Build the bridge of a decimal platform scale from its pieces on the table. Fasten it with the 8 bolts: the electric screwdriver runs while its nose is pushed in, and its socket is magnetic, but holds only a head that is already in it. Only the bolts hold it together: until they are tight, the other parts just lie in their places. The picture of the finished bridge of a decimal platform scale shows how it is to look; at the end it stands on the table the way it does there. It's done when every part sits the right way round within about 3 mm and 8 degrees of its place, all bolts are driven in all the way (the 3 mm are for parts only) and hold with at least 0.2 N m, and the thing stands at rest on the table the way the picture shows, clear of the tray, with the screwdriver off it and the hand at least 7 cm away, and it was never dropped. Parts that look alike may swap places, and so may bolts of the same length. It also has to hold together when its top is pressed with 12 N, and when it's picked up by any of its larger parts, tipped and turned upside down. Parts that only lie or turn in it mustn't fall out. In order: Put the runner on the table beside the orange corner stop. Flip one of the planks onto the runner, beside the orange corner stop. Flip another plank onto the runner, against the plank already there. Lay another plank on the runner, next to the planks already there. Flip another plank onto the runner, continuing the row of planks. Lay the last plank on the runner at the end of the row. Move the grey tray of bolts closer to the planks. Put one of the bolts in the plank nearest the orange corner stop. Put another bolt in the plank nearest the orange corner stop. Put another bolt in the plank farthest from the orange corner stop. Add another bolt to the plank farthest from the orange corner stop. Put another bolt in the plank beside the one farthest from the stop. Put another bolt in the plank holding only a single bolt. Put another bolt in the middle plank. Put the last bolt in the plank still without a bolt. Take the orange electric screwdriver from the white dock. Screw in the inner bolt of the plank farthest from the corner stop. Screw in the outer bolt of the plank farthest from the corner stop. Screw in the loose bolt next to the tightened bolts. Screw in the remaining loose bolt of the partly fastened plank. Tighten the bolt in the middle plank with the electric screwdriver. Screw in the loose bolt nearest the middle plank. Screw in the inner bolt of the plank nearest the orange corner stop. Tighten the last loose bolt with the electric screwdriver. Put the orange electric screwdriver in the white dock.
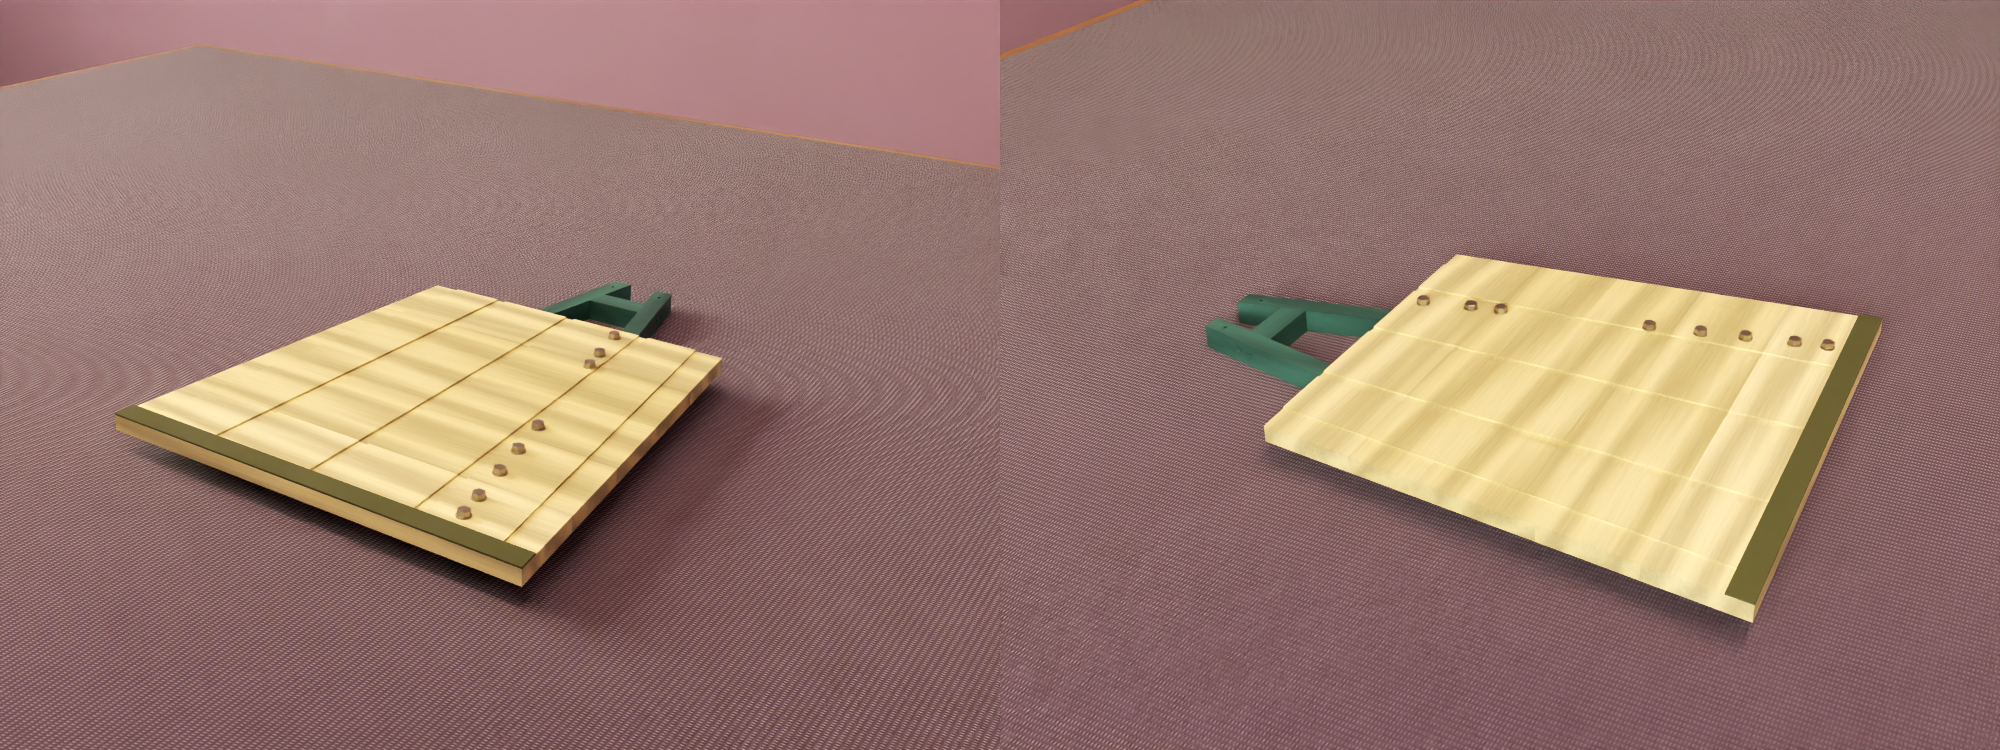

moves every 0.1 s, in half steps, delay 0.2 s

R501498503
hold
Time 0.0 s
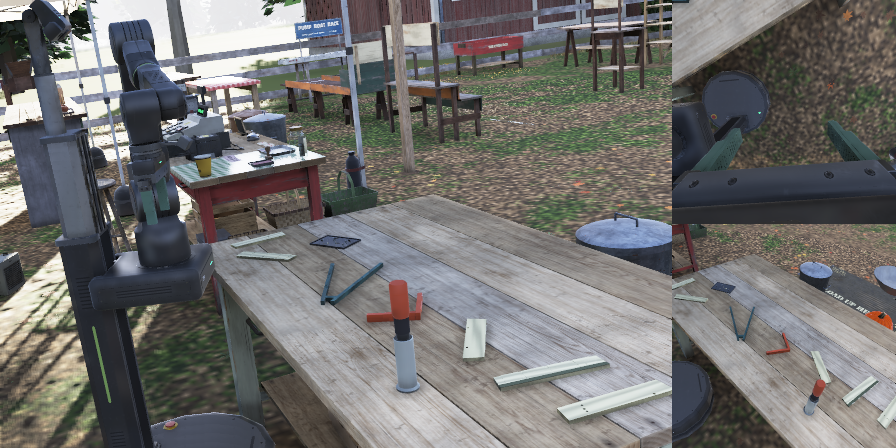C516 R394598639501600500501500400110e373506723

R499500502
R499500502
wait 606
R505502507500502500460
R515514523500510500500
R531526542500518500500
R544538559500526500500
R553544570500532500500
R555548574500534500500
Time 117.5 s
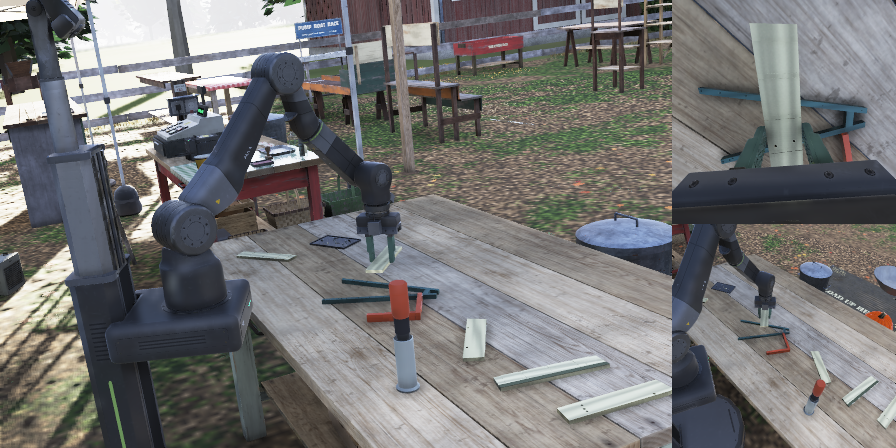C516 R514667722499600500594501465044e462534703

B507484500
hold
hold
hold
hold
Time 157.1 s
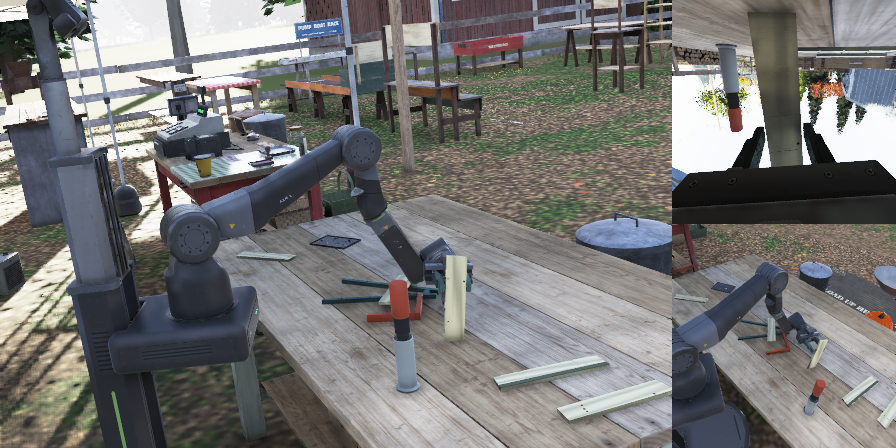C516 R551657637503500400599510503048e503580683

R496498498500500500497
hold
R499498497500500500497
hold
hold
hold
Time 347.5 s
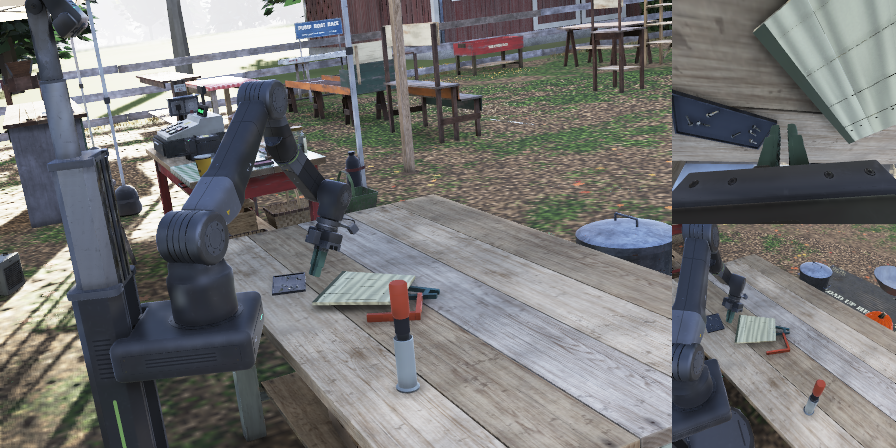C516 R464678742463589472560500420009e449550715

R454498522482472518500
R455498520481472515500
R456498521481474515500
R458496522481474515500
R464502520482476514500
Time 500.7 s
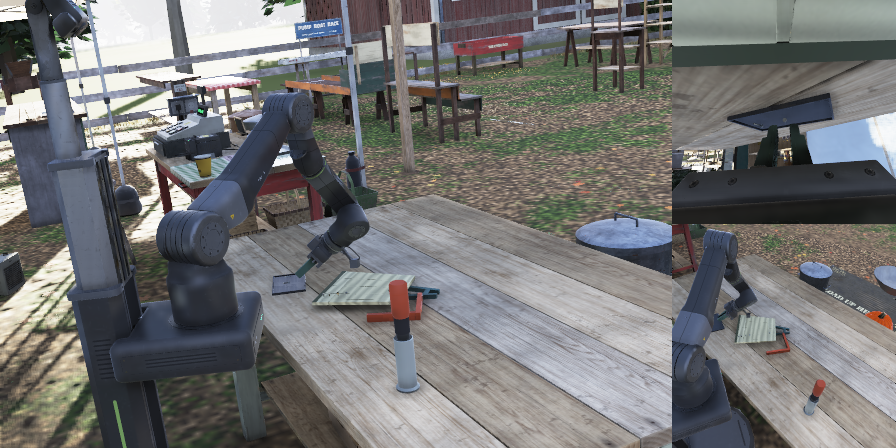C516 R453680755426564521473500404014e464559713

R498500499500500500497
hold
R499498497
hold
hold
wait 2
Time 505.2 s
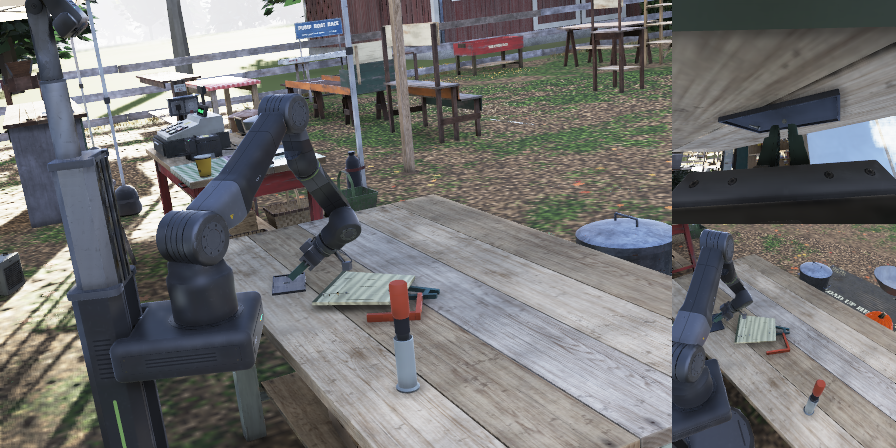C516 R446683757426564521473501404010e460560716

R494510499
R496508498
R498504499
R498504499500500500497
hold
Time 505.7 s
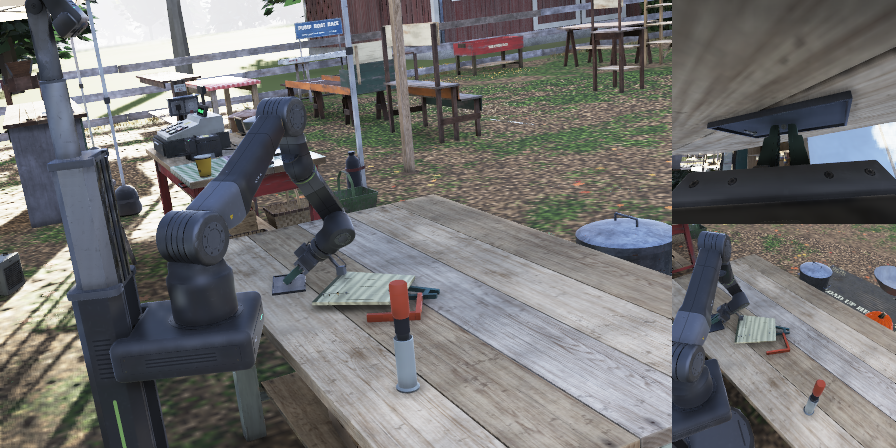C516 R443686758426564522473501404010e459562717

hold
R499504497
R499504497500500500497
hold
hold
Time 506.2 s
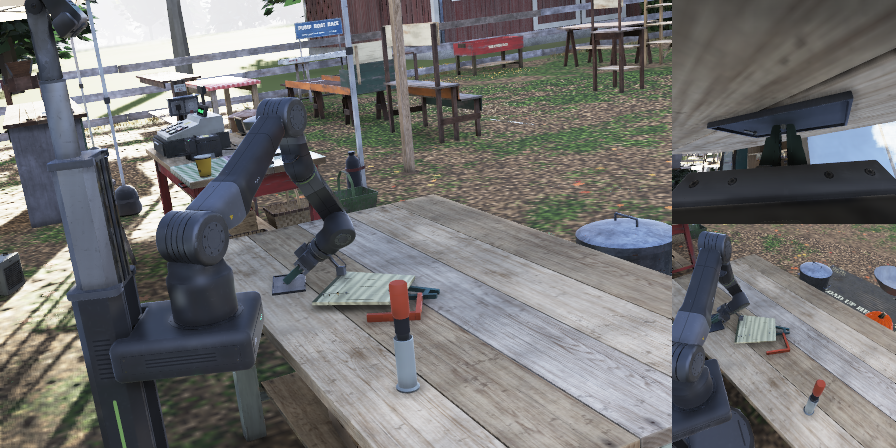C516 R443686758426563522473501404006e459562718

hold
R499504497499502497505
hold
hold
hold
hold
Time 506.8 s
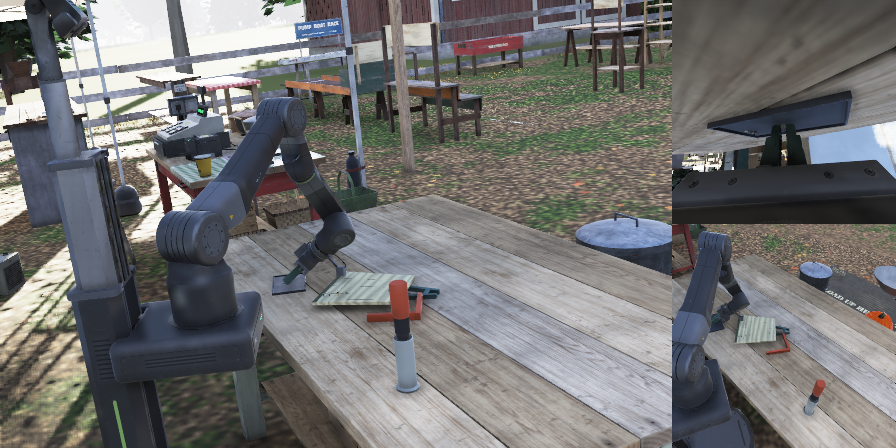C516 R443686758426564522472501404006e459562717

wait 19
R500494496499498497500
R504472493500494496500
R509456486499488493500
R517464475496480485500
R523482467496472480500
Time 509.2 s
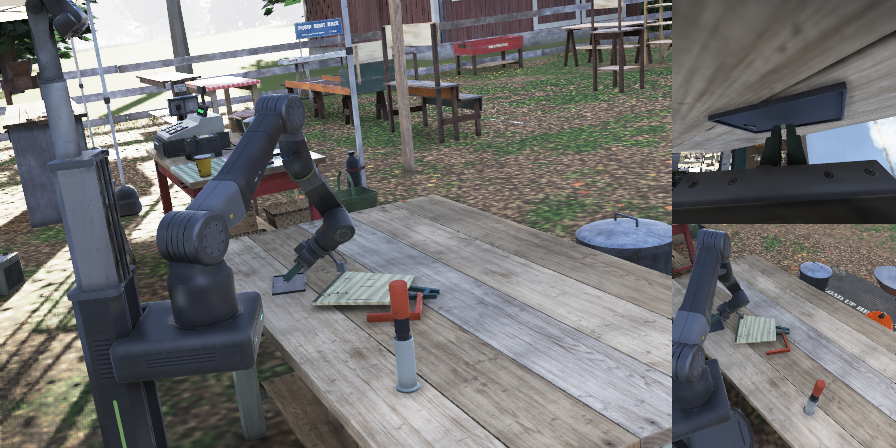C516 R444682757427565520475501403006e458560716

R528494465497470479500
R528498465498470477500
R528498465501468476500
R528498465502468477500
R530498466502470479500
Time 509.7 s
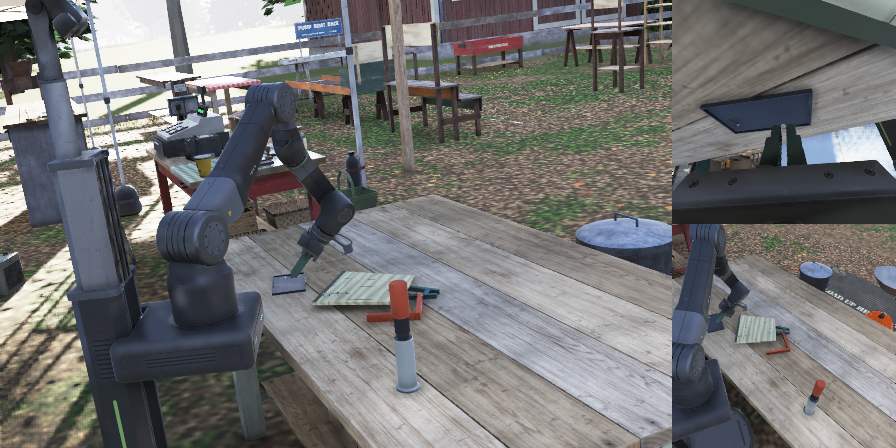C516 R450678748438578501500501400006e454552714

R531496468502470477500
R531496468504468478500
R531496468506468478500
R530496470508470479500
R530496470509470478500
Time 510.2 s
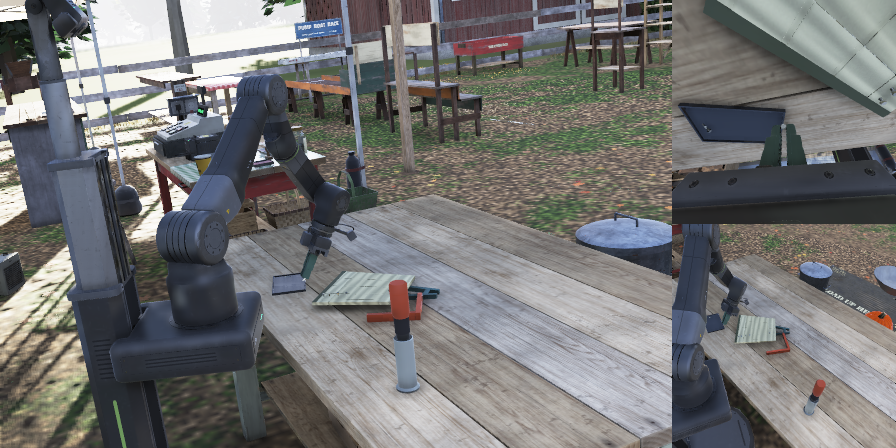C516 R459678740457589488529501404006e450547712

R530496470511470478500
R530496470511470481500
R530496470511470481500
R529496472511470481500
R529496472513468482500
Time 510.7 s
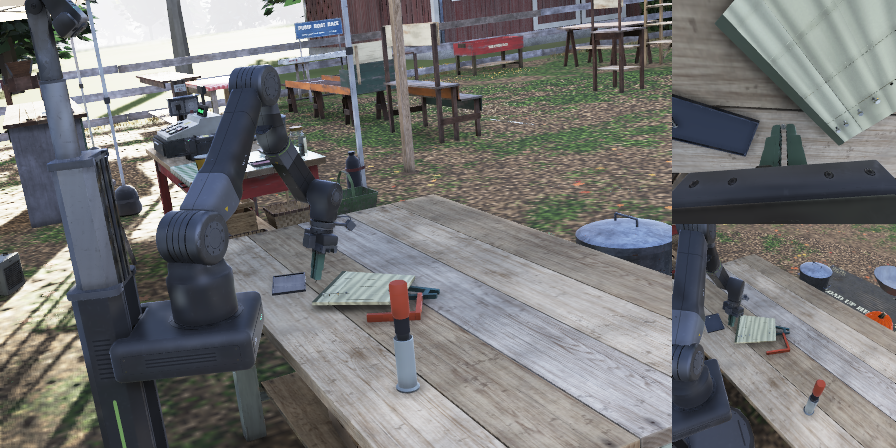C516 R467677732478597487555501417006e447540708

R529496472515468483500
R530494475517470484500
R530492475519470485500
R528492474518470486500
R528494474518470486500
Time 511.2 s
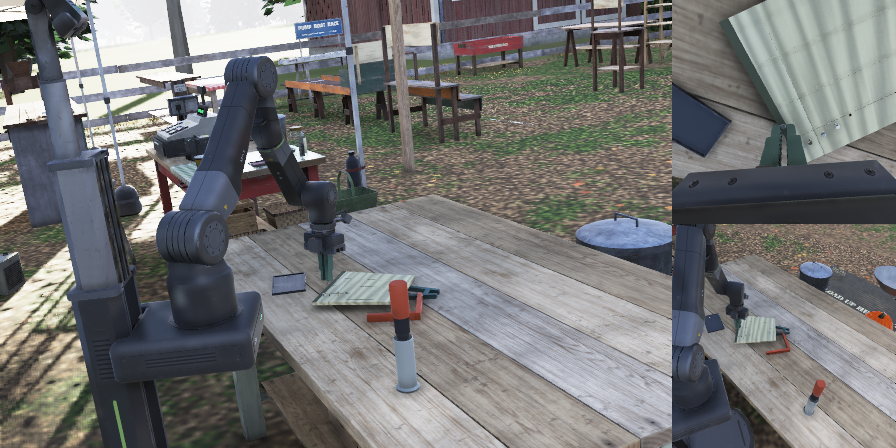C516 R475676725497600497577501436006e446535702

R527494476520470487500
R526494475520470490500
R526494475520470492500
R525494477521470493500
R523494476521470494500
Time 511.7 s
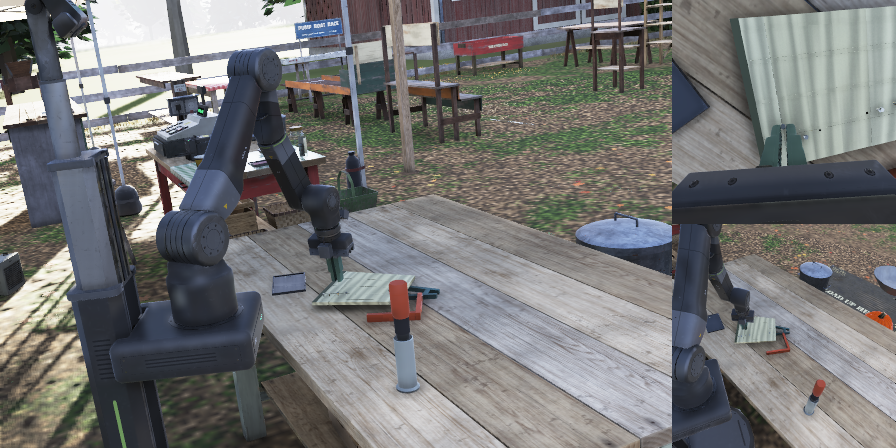C516 R483675718506599516592501461006e450530695

R522492477520470496500
R522492477521470497500
R522492477521468497500
R522496477521468497500
R517504479521472499500
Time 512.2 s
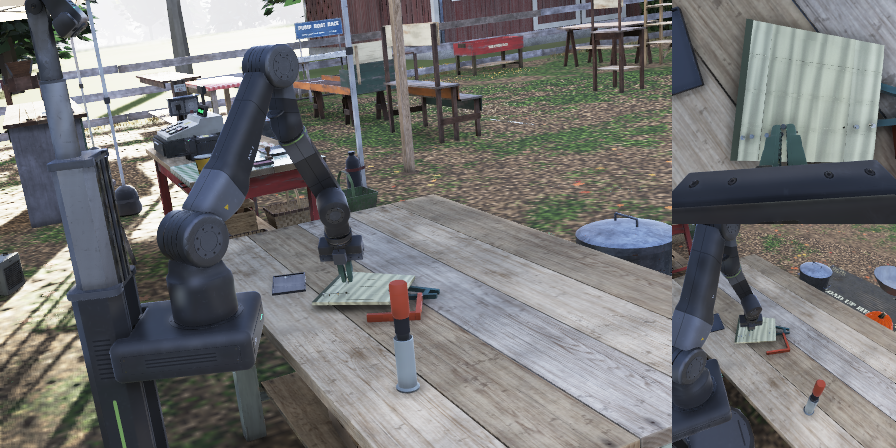C516 R490673712504593536599501487006e460528684

R511518487513482500500
R505526494506492501500
R499518497
hold
hold
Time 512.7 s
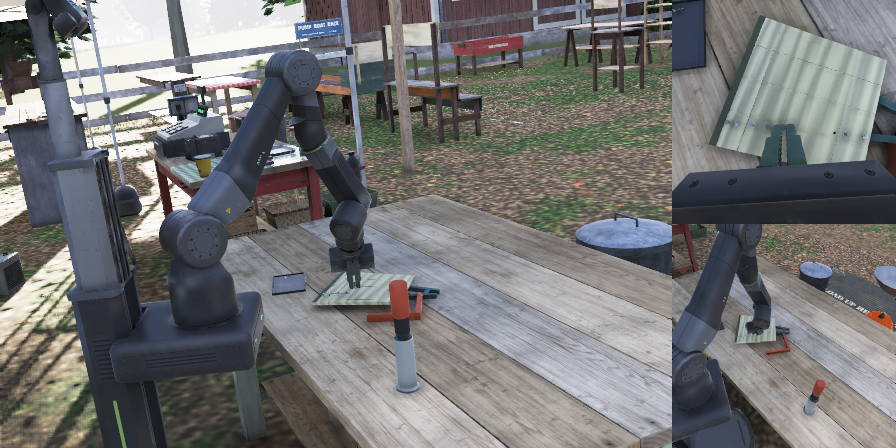C516 R493677709498588547600501504006e473533676

hold
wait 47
R499500497
R500510496
R500518496
R498514499
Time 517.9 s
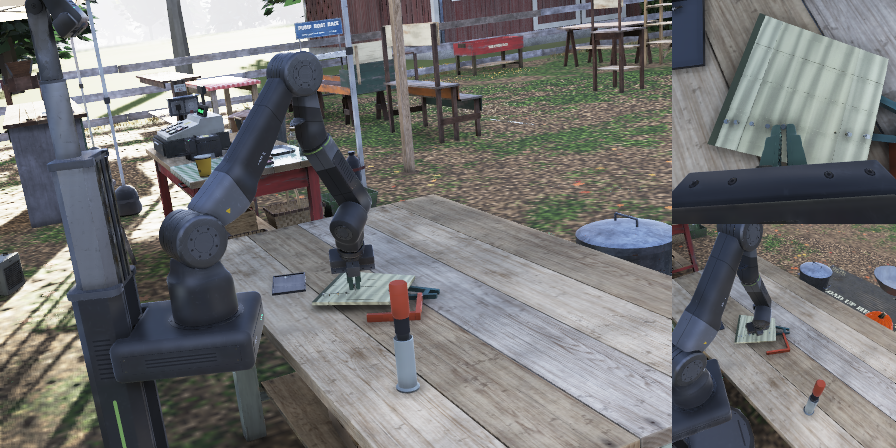C516 R493677709498588547600500504006e474533676

R497504501
R497502501
R497502501
R498502499
hold
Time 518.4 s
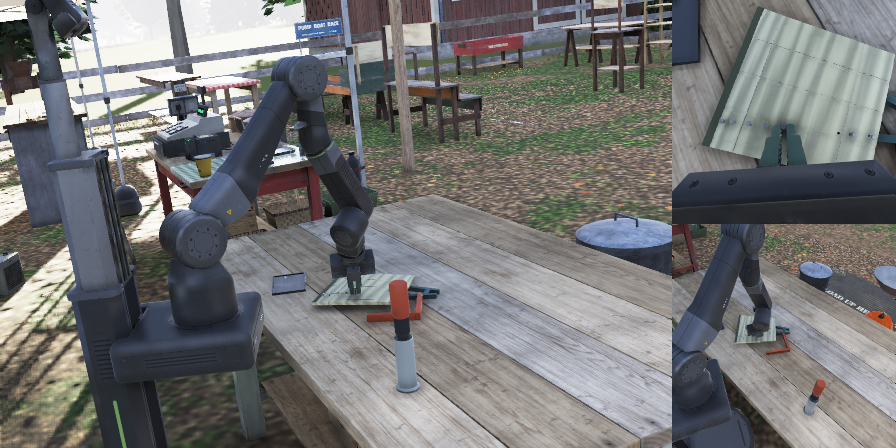C516 R493680709498588547600500504006e476536677

R499500497
R499500497
hold
hold
hold
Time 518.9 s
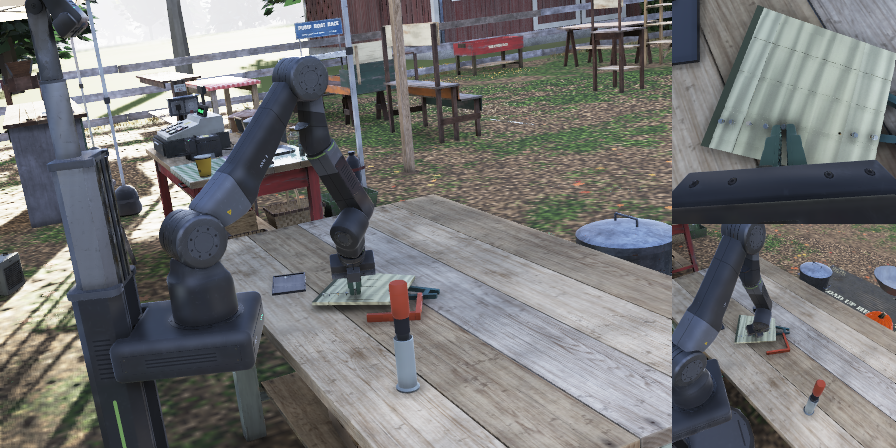C516 R493681709498588547600501504006e477536677

hold
hold
hold
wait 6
R498502499
R498504499501500498515
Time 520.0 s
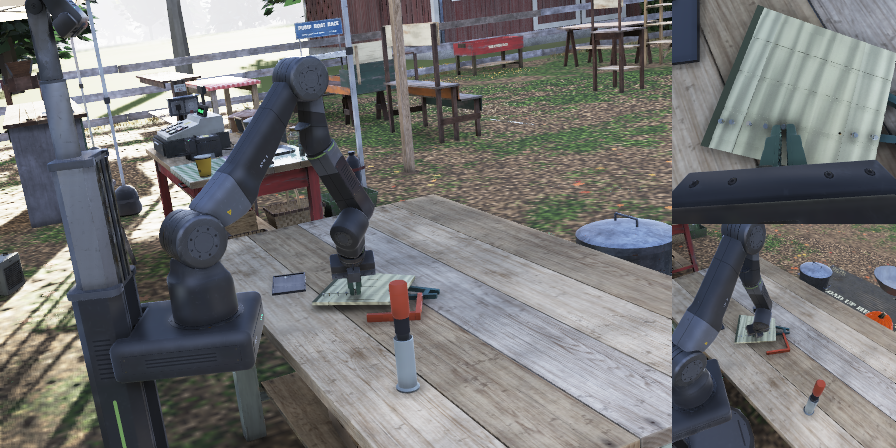C516 R493681709498588547600501504006e477537677

R499502497501498498507
hold
R498498499500500500500
hold
hold
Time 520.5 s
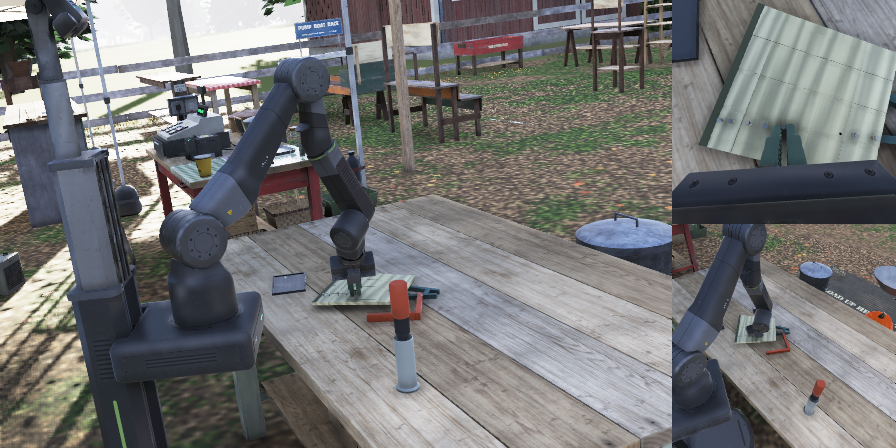C516 R493682709498588547600500505010e477537677

hold
hold
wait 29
R496486500498498499500
R489464504496492500500
R479462512489484499500
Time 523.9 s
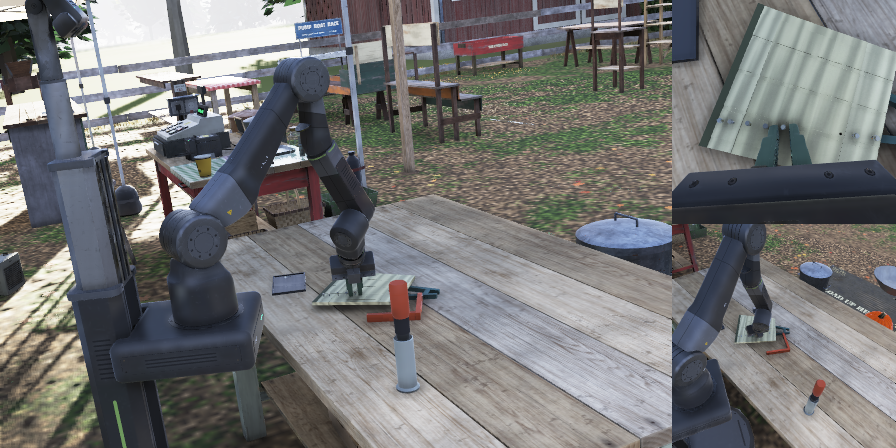C516 R493682709498588547600500505013e477537678

R466480519483476498500
R462498524480472495497
R462504524480470495506
R462504524478468494500
R464502525479468492500
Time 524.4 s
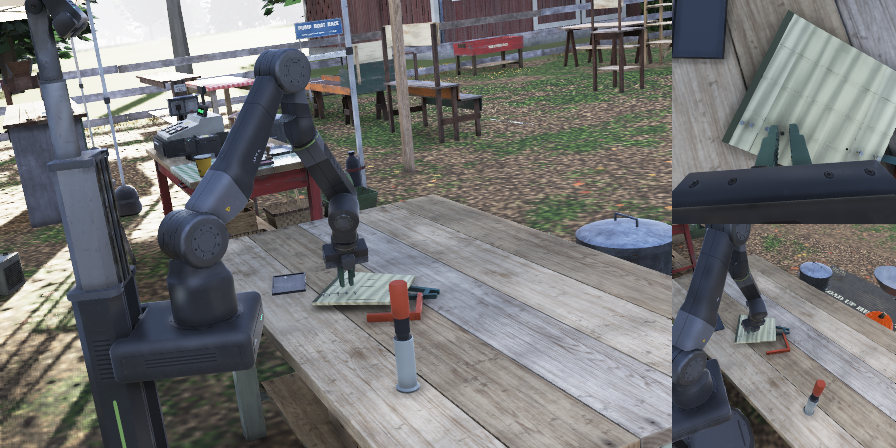C516 R487676713492593536598500521013e466531683

R464502525480470490500
R464502523481470489500
R464502523483470489500
R466502524484470488500
R467502526484468488500
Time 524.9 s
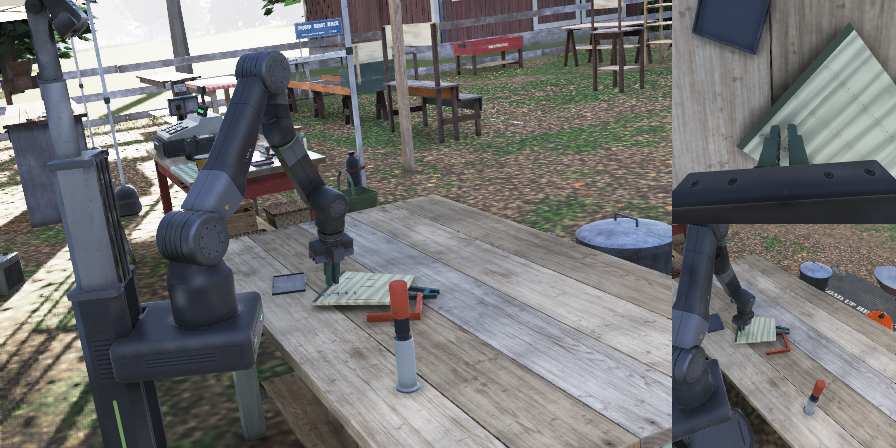C516 R477677720492599515587500549009e453532695

R467502526485468486500
R467502526486470484500
R468500524486470484500
R467500526486470484500
R469500527488470483500
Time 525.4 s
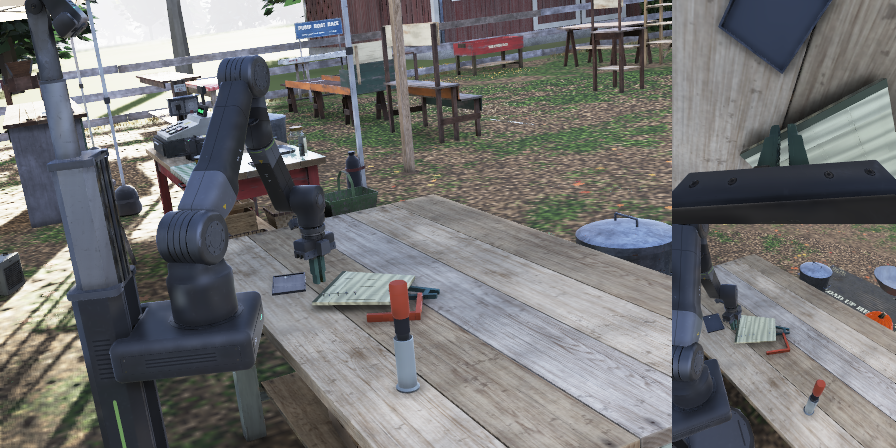C516 R468678727502600498570500572009e440534705

R471500528489468481500
R469498527490468480500
R468500529492470480500
R469500527494470481500
R471500528494468481500
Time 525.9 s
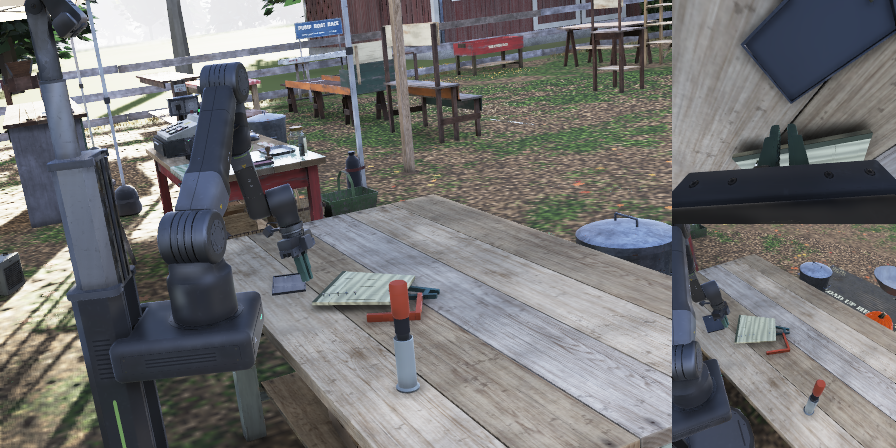C516 R460678735521597489546500589009e427537711

R472500531494468479500
R470498534497470479500
R470498534497470479500
R471498532499470479500
R471498532499468479500
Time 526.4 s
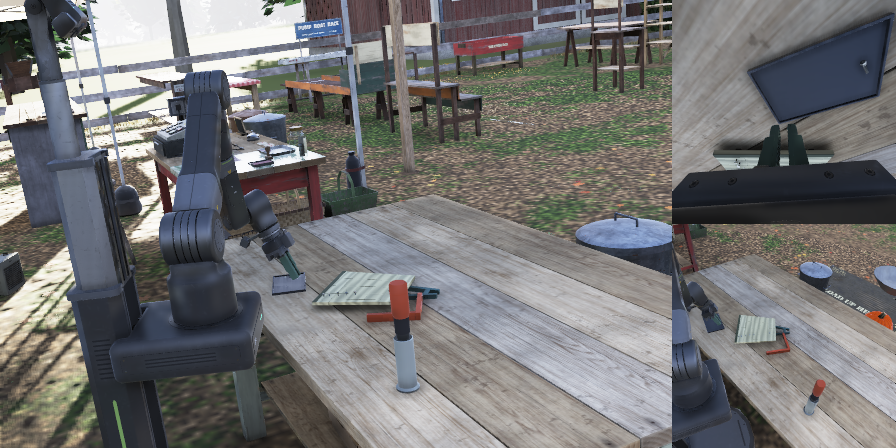C516 R451678744541591492518500598009e415541716

R471498532502468479500
R470500534502470479500
R470500534503470479500
R469498536505468480500
R467498535505468480500
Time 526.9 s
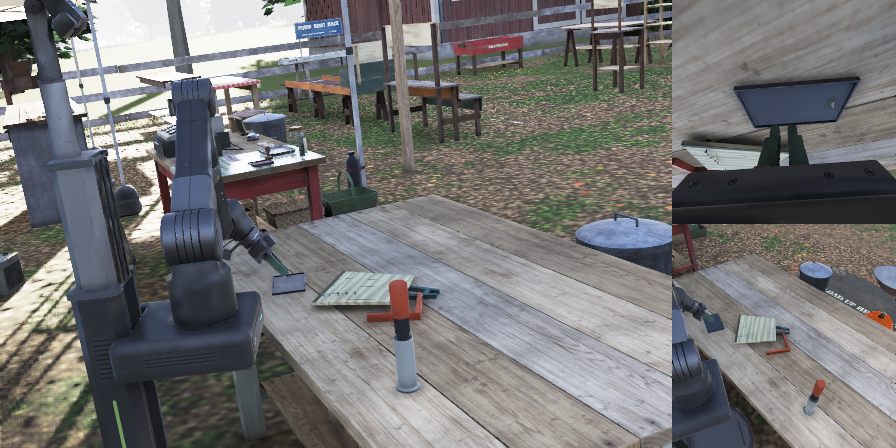C516 R443678754559580506490501599009e405546720

R467496535508470479500
R472504531508472484500
R478518523506480487500
R487520514504488493500
R496512505
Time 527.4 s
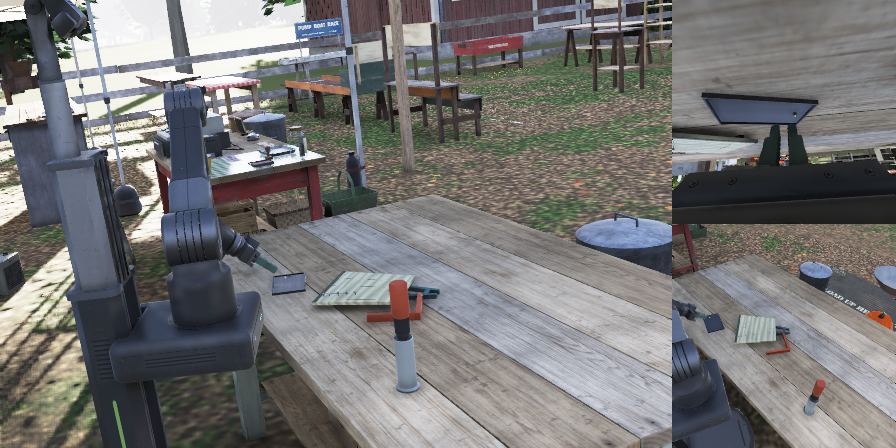C516 R434678763569567528462500593009e399551723

hold
hold
hold
hold
hold
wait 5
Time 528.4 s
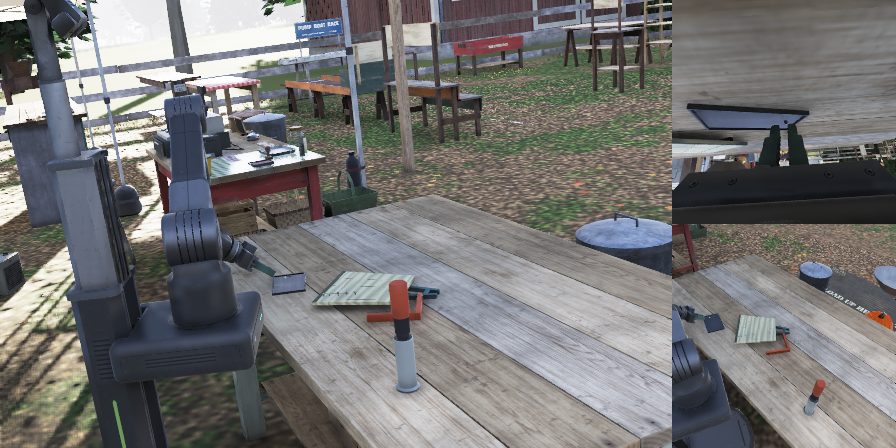C516 R433681765569565532457500590009e398555726

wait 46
R506500501
R520504510
R532508516500498500500
R540512519
R538512518
R528512511
R515512505
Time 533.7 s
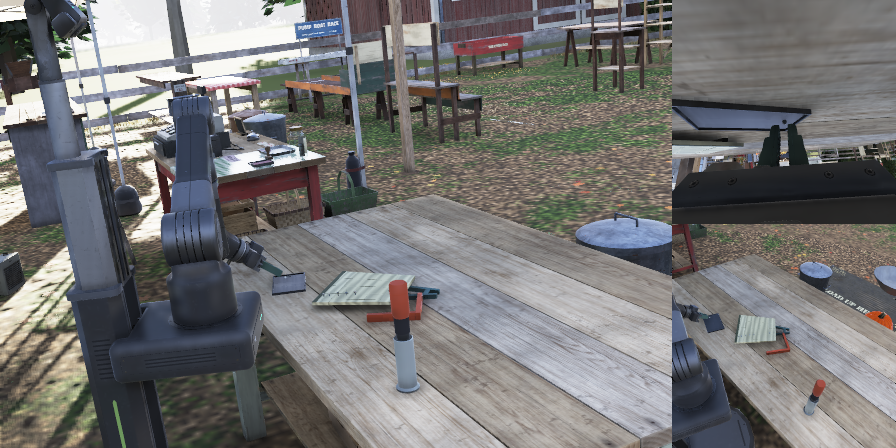C516 R438683768569565533457501590009e403557727

R507510504
R504508502
hold
hold
R501504498500500500497
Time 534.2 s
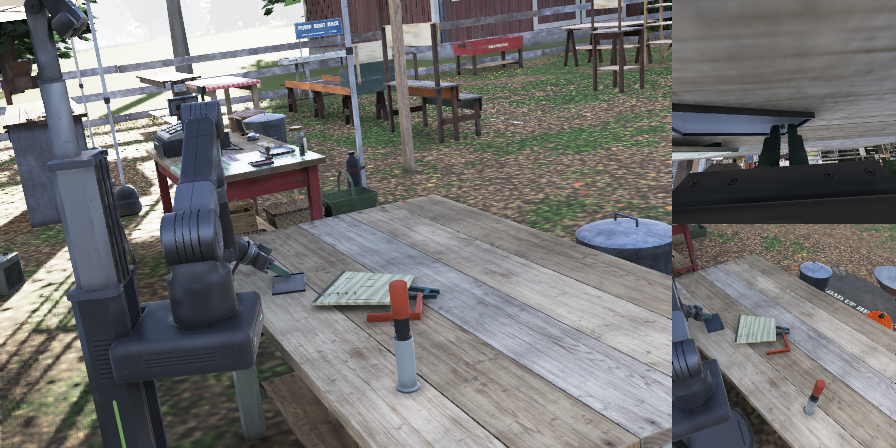C516 R443686771569564533457500590009e407560729

hold
hold
R502504496499500502505
R502504496499500502505
hold
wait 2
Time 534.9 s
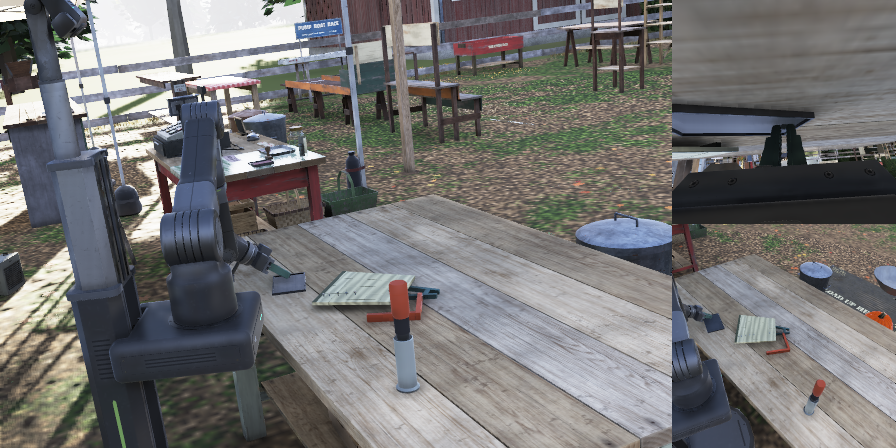C516 R443686771569564533457500590006e407560729

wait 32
R503490495499502502500
R507468495499506502500
R512456493497514505500
R521466488497526510500
R527480486497534510500
R529490485497538512500
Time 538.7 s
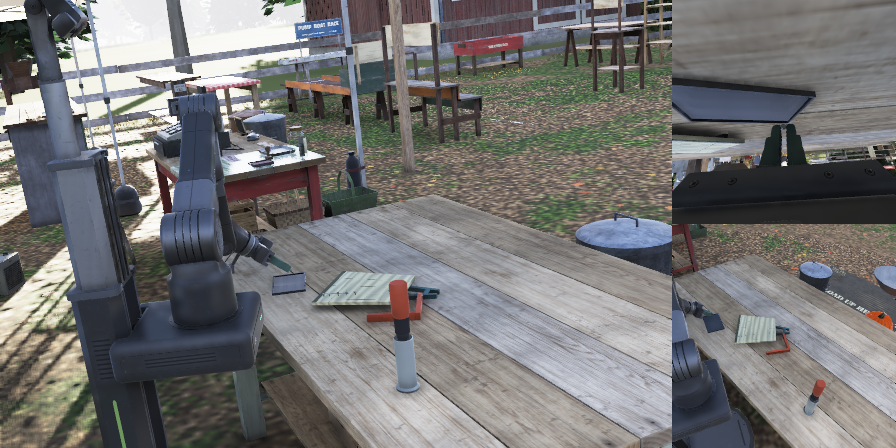C516 R445679770569567527464500593006e407555726

R528492485497538512500
R528494485497536512500
R527494486499536511500
R528494487501536512500
R528494487501536512500
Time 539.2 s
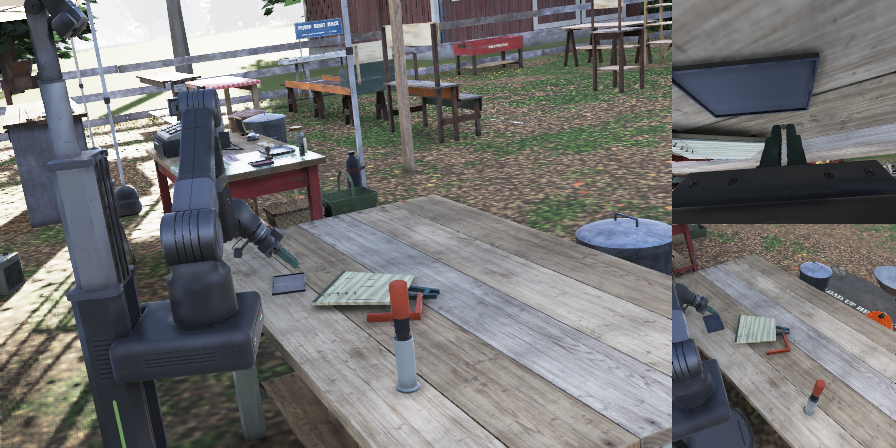C516 R452677766566575502497500600006e408552725

R527492486501536512500
R524492487503536512500
R526492488503536512500
R525494490504536511500
R525494490504538511500
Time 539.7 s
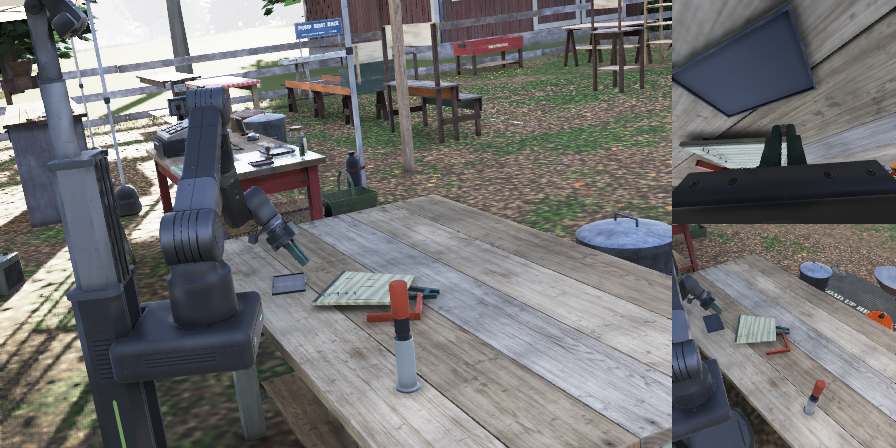C516 R459676763554582483530500595006e413551724

R525494490505536512500
R525492490506536510500
R525492490507536508500
R524494492509536509500
R524494492509536509500
